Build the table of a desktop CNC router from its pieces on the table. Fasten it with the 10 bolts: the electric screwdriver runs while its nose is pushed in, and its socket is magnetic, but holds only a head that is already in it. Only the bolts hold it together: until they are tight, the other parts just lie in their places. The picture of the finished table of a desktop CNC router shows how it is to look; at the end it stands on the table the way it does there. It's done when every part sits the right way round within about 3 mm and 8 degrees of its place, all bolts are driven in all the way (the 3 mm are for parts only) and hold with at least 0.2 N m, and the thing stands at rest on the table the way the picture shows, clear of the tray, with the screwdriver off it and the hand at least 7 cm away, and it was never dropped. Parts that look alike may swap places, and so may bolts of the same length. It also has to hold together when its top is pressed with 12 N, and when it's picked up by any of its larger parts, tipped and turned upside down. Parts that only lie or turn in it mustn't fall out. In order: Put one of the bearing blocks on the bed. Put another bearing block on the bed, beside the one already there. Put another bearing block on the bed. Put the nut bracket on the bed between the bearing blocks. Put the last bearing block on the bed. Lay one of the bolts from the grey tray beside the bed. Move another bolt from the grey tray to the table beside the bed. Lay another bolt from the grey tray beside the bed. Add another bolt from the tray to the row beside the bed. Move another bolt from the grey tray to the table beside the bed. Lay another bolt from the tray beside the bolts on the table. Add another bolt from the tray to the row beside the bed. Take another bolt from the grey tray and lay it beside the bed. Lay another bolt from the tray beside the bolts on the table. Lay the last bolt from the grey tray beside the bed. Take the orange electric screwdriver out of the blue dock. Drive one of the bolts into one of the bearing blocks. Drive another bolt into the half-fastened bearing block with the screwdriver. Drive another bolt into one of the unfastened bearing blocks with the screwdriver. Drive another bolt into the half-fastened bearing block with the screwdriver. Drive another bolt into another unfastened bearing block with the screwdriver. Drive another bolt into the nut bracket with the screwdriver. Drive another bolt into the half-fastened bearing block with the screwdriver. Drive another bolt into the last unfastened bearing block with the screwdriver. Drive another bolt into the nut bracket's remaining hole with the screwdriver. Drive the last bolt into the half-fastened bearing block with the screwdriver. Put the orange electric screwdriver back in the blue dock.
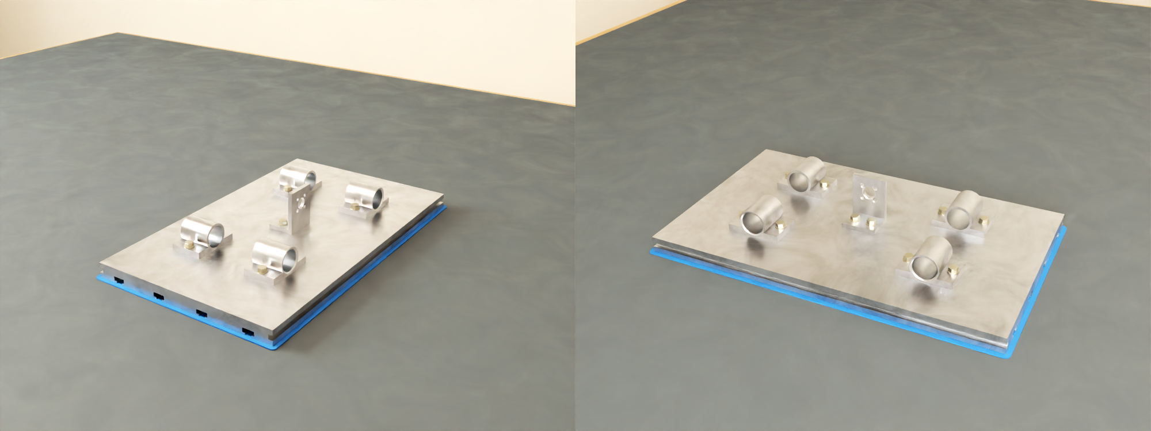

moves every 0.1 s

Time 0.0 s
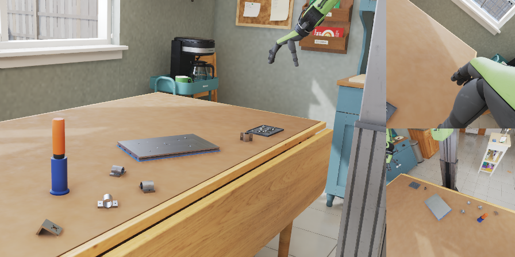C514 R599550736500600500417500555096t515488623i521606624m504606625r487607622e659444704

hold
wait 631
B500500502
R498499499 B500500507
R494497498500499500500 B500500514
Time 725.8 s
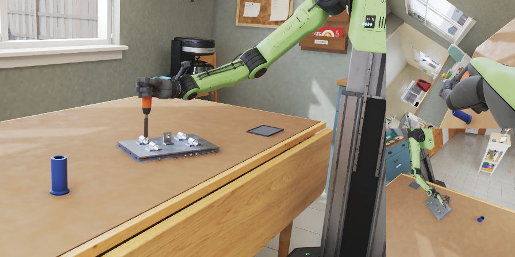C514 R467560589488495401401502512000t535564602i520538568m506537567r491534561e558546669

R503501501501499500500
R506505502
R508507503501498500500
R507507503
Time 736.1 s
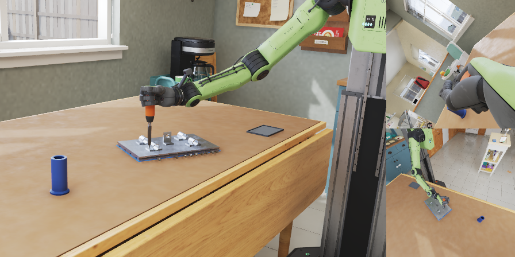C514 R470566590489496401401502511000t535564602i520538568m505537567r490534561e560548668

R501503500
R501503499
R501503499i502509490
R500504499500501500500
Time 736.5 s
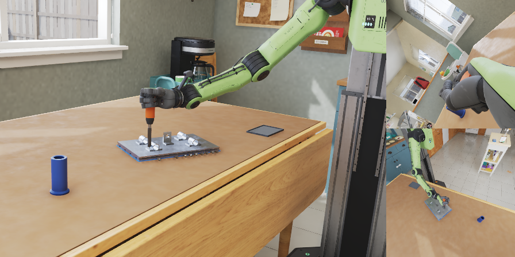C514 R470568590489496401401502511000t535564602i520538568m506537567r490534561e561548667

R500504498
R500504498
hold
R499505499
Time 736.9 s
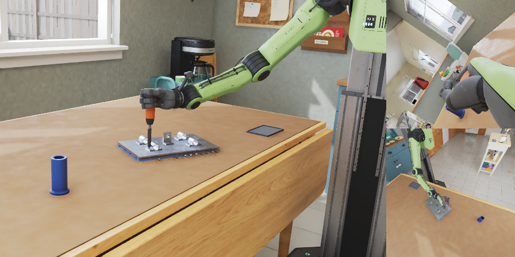C514 R470568590488497401401501512000t535564602i520538568m506537567r490534561e561548666

R499505499i501509489m500509491
R499505500
hold
R498505500
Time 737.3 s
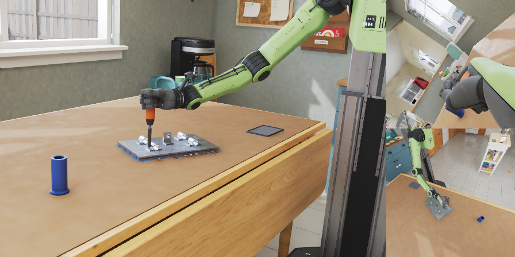C514 R470569590488497401401501512000t535564602i520538568m506537567r490534561e561548666

hold
R498505500m499509490
hold
R498505500
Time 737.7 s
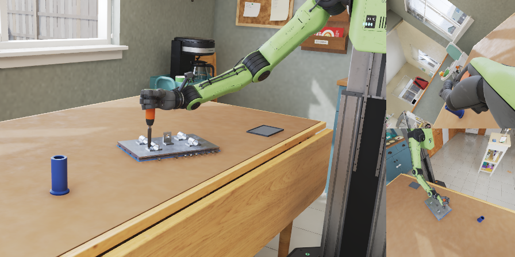C514 R470569590488497401401501512000t535564602i520538568m505537567r490534561e561548666

hold
hold
R498505500m500509490r500508494
hold
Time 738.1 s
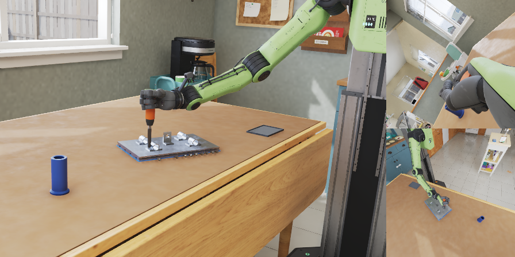C514 R470569590488497401401501512000t535564602i520538568m505537567r491534561e561548666

R498505500499501499500
R498505499
hold
R499505500
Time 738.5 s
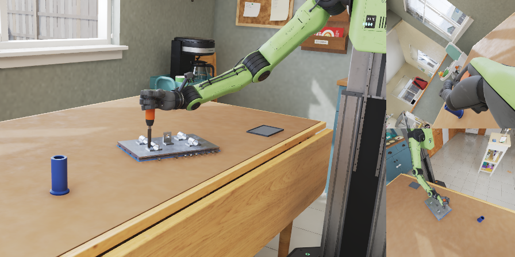C514 R470569590487497401401501513000t535564602i520538568m505537567r491534561e561548665

R499505500m501509490r499508493
hold
hold
R498505500
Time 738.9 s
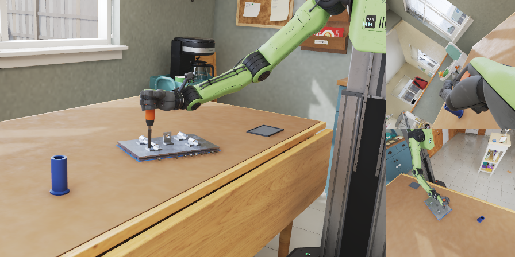C514 R470570590487497401401501512000t535564602i520538568m506537567r491534561e561548665

hold
R499506500m500509490
hold
hold
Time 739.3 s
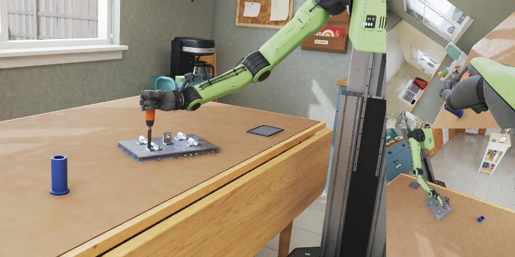C514 R470570590487497401401501513000t535564602i520538568m506537567r491534561e561549665

R498505500
hold
hold
R499505500
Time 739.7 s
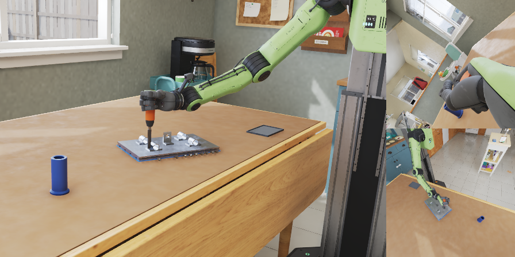C514 R470570590487497401401501513000t535564602i520538568m506537567r491534561e561549665

hold
R499506500
hold
R498505499i501508488m499509490
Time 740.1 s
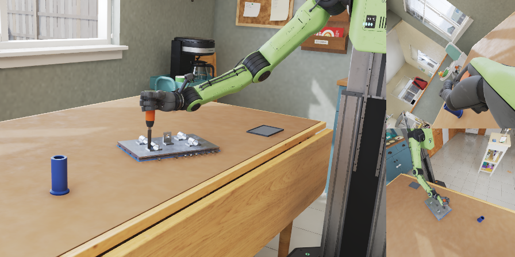C514 R470570590487497401401501513000t535564602i520538568m506537567r491534561e561549665

hold
hold
hold
Rr499508494
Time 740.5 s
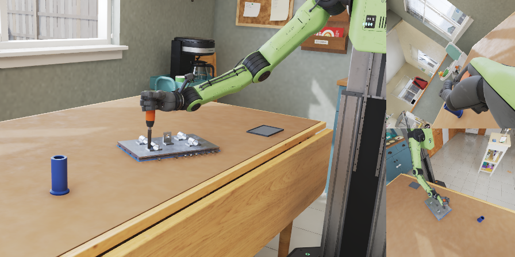C514 R470570590487497401401501513000t535564602i520537567m505537567r491534561e561549665

Ri501509489m500509491
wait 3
Rm501509491
hold
hold
Ri502509490
hold
hold
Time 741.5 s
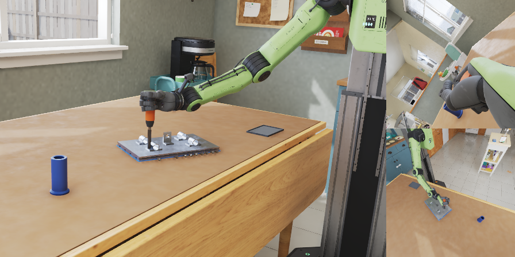C514 R470570590487497401401501513000t535564602i520538568m506537567r490534561e561549665

hold
Rm500509491
Rr500508494
Ri501509489
hold
hold
Rr499508494
hold
hold
hold
Rm499509490
hold
hold
hold
hold
Rm500509490
Rr499508493
hold
hold
hold
Rm501509490
hold
hold
hold
hold
hold
Rm500509490
hold
Rr500508493
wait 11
Rm499509490r499508493
hold
hold
Rm500509490
hold
hold
hold
Rr499508494
hold
hold
hold
hold
hold
Rm501509490
hold
hold
hold
hold
Rm500509490
hold
hold
hold
Rr500508493
hold
hold
hold
hold
hold
hold
Rr499508493
hold
hold
R499504500m499509490
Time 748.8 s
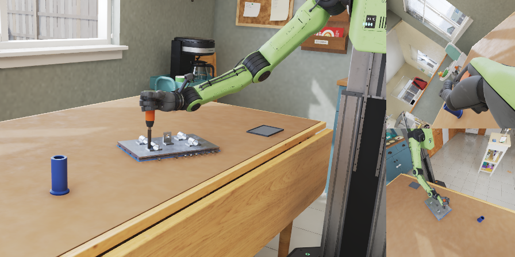C514 R470570590487497401401501513000t535564602i520538568m506537567r491534561e561549665

R499502501
R499501501
R499499501i501509489m500509490
R499497502499499499500
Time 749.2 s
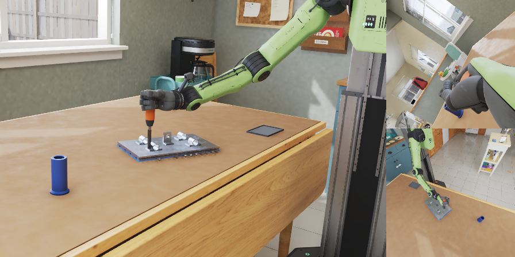C514 R470570590488497401401502512000t535564602i520538568m505537567r490534561e561548666

R499494502
R500490500
R500487499
R500488499
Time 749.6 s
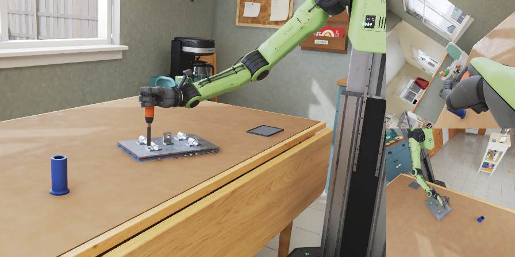C514 R469567590488496401401502512000t535564602i520538568m505537567r490534561e560548667

R499487499
R498485498m501509490
R498483498
R499484497501500501500
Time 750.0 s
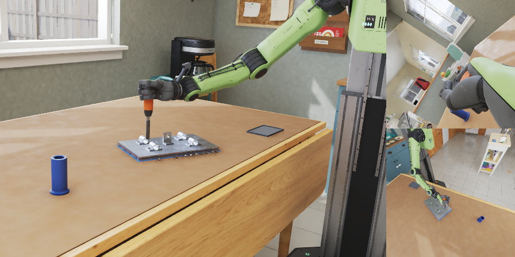C514 R469562589488496401401503512000t535564602i520538568m505537567r490534561e559546670

R502489496502499504500
R505493493503498506500
R507495491505498508500
R509494488506498510500
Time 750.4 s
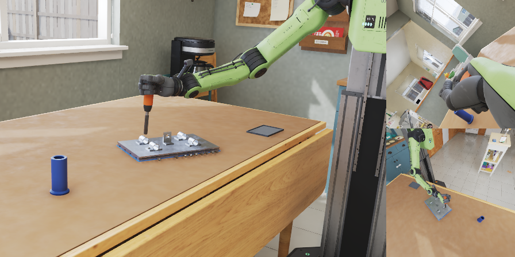C514 R470557587490499400401494510000t535564602i520538568m506537567r490534561e559546670

R512493486507498511500
R514494484508498513500m500509490
R515495482509498514500
R516494480510499515500
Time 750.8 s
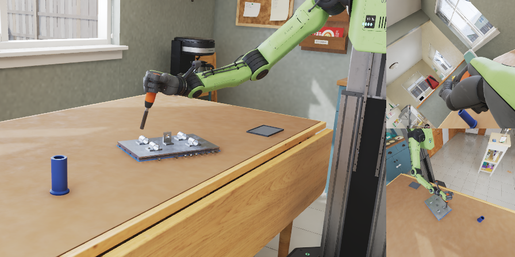C514 R475556580492507401403474505000t535564602i520538568m506537567r490534561e560547668

R516494478511499515500
R517496477511500514500
R517499475512502512500
R518503473514503510500
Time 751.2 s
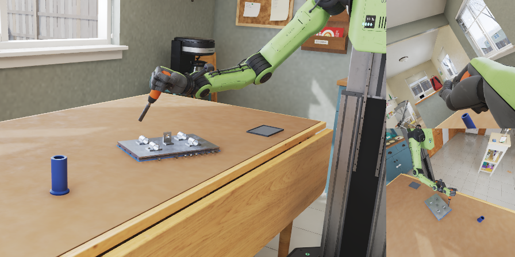C514 R482555570488521403411454501000t535564602i520538568m506537567r490534561e563550664

R519508472516504508500
R520514473517504505500i502509489
R521520475517504500500
R522525477517504497500
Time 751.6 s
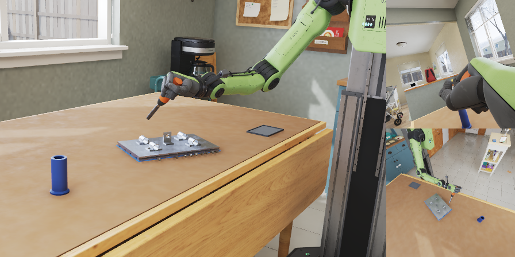C514 R490562559480541411415448495000t535564602i520538568m506537567r490534561e569556657

R523530481517503495500
R525535486517502493500
R527538489516501493500
R529539492516499493500
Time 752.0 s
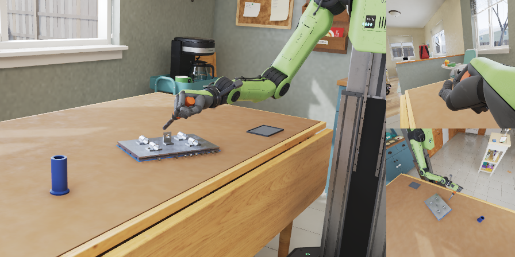C514 R500577553481563424411457487000t535564602i520538568m506537567r490534561e577560650

R529540496515498494500
R529539500515497495500
R528538503514496496500r500508494
R525534504512495498500
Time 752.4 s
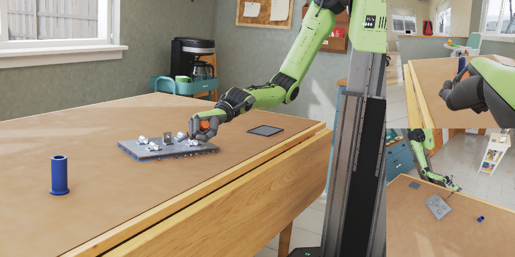C514 R512595554488578439409467476000t535564602i520538568m506537567r491534561e585564648

R522531505511495499500
R519527506509495500500
R517524507508495501500
R515522508507495502500r499508493
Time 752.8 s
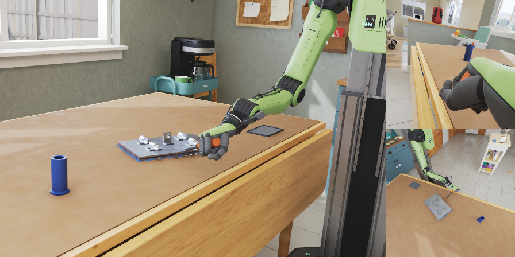C514 R520607557492586449411471465000t535564602i520538568m506537567r491534562e590566649

R513518507506496502500
R510514506505497501500i501509489
R506507503503498501500
hold
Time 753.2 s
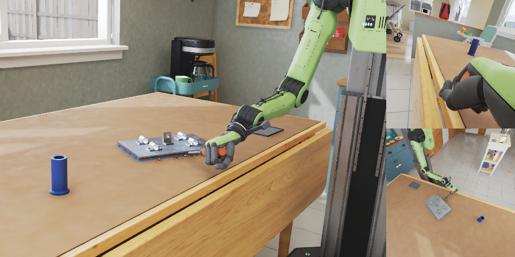C514 R525614559492589454414471459000t535564602i520538568m506537567r491534561e593567651

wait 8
Rm499509490
hold
hold
Rm500509490
hold
hold
hold
hold
hold
Rm501509490
hold
R499499501
R498500503500500501500
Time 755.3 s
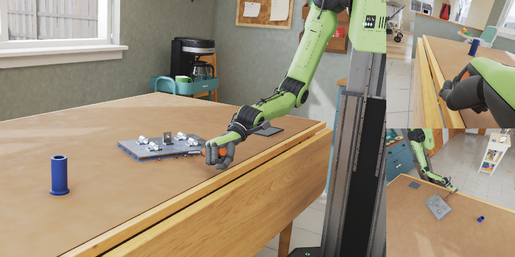C514 R525614559492588454414471459000t535564602i520538568m506537567r490534561e593567651

R497502505499500502500
R498503505499500502500
R498503504499500501500m500509490
R499502502
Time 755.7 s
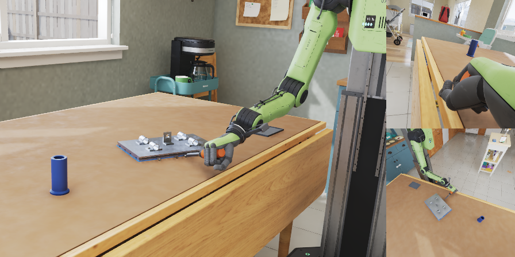C514 R524615561490587452414468460000t535564602i520538568m506537567r490534561e593567652

R499502501r500507492
R499502501
R498501502
R498501503r499508493
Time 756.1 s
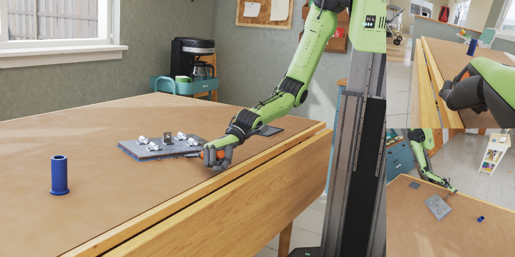C514 R523616561490587452414468460000t535564602i520538568m506537567r491534561e592567652

hold
R499500502
R498500502
hold
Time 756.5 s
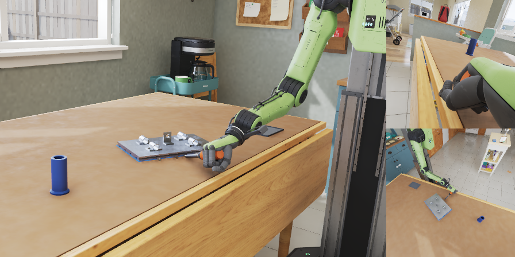C514 R523617562490587452414468460000t535564602i520538568m506537567r490534561e592567652

hold
hold
R500499500500500500500
hold
Rr500508494
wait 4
Rm499509490
hold
R499500502r499508493
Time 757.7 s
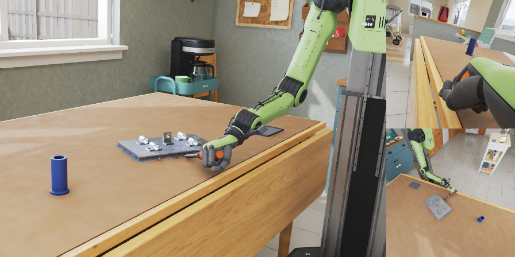C514 R523617562490587452414468460000t535564602i520538568m505537567r491534561e592567652

R496500506m500509490
R495500507500501501500
hold
R499502500503501498500
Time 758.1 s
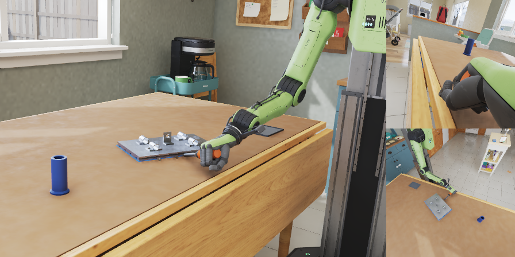C514 R521617564489587452414467461000t535564602i520538568m505537567r490534561e591567654

R499506499507501496500
R499507499507501496500
R500503499
R502497500498500501500m501509490
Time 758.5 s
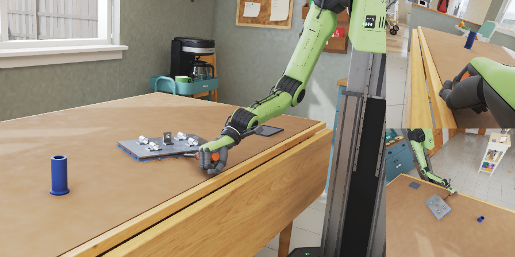C514 R520619564492591459412474460000t535564602i520538568m505537567r490534561e590566651

R504492502494498504500
R505491503491497506500
R506493503491497507500
R506494504492496507500
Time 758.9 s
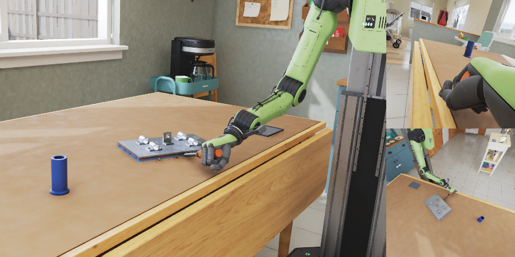C514 R522616564488586450415465460000t535564602i520538568m506537567r490534561e592567656

R507494504492496507500m500509490
R506495503494497505500
hold
R501501499501500499500
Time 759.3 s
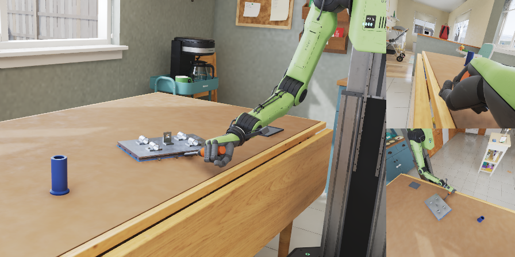C514 R523614565484579442420454460000t535564602i520538568m506537567r490534561e593567659

R498504497505502496500
R496506496508503493500
R496506496508504492500r499508494
R498504497506503494500
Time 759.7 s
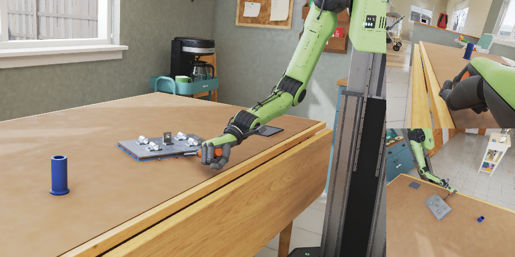C514 R521616564487586450415465461000t535564602i520538568m506537567r490534561e591567655

R502502497
R505500496501499499500
R507498494
R508495493
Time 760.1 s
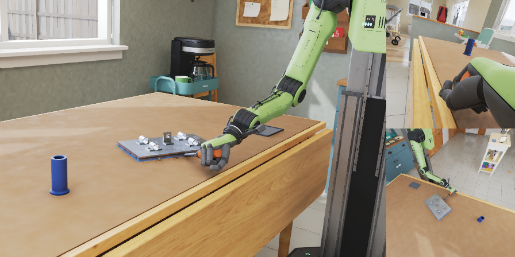C514 R522616563489587452414468461000t535564602i520538568m506537567r490534561e592567653

R508493494500499500500
R507491496
R507490498501499499500
R508490500r500508493
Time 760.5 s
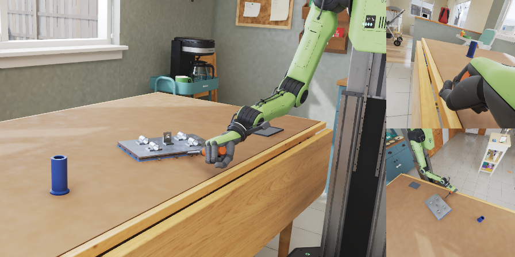C514 R525613561490587452414468460000t535564602i520538568m506537567r490534561e593567653

R508490502m499509490
R505492502
R502496501
R500498500m500509490
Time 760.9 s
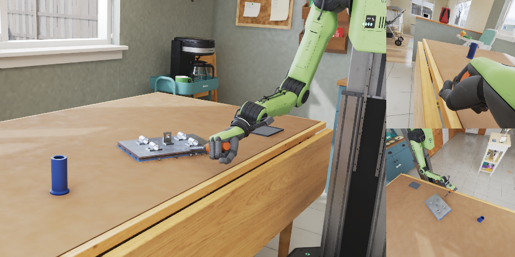C514 R527610562491587452414469459000t535564602i520538568m505537567r491534561e595568655

hold
hold
Ri501508489
hold
hold
hold
hold
Rm501509490
hold
hold
hold
hold
Ri502508489
hold
Rm500509490
hold
hold
hold
hold
hold
hold
Ri501509489r499508493
Rm499509490
hold
hold
hold
hold
Rm500509490
hold
hold
hold
hold
Rm501509490
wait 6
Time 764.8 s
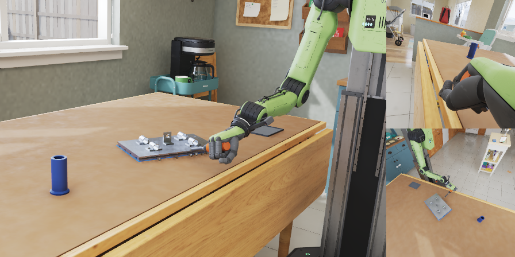C514 R527610562491587452414469459000t535564602i520538568m506537567r490534561e595568655

R505497499500500500500
R512493498499500498500
R518487498496501497500
R519481498494501497500m500509490
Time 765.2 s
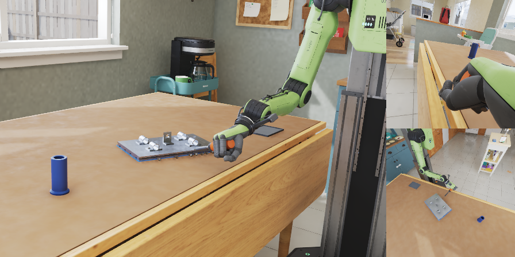C514 R532607561493586449413470461000t535564602i520538568m506537567r490534561e598568657

R512476500491502497500
R502472501488504498500
R491469502486504499500
R482469504484504500500r500508493
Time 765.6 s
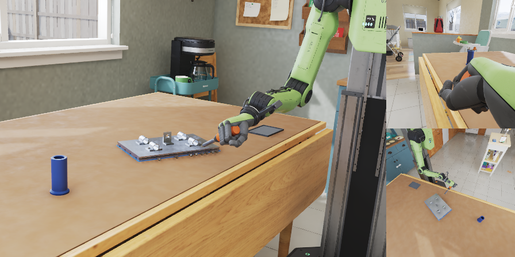C514 R533596561494576435410467470000t535564602i520538568m506537567r490534561e598568662

R475469505483504500500
R472469506483503500500
R470468507483502500500m499509490
R468469510484501500500
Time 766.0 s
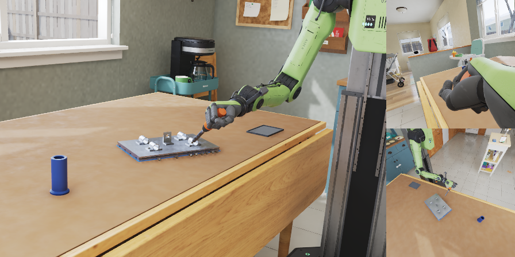C514 R522582562492557418409463483000t535564602i520538568m505537567r491534561e589565667

R467468513484499500500
R467468515483498500500
R467468517484497498500
R467468518484496497500m500509490
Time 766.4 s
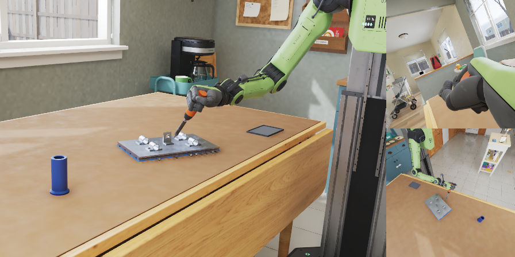C514 R510569567495538408408461490000t535564602i520538568m505537567r491534561e576557674

R468469520485495496500
R468470523486495495500
R469472527487495494500
R471476530488494492500m501509490
